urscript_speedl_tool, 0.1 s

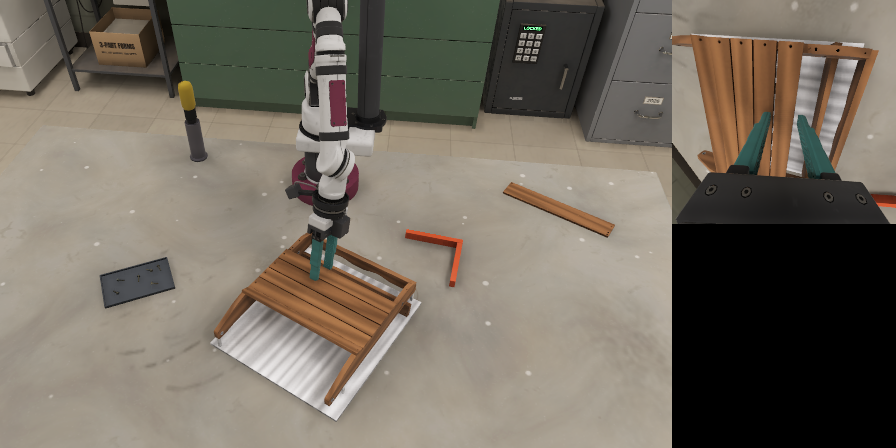R -32 908 824, -12 98 -19, 54 22 81, 39. Camera 997, 0 69 72, 100 0 0

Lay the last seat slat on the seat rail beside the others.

speedl(in_tool([0.000, 0.000, 0.000, 0.00, 0.00, 0.00]), a=5)
rq_move(133)
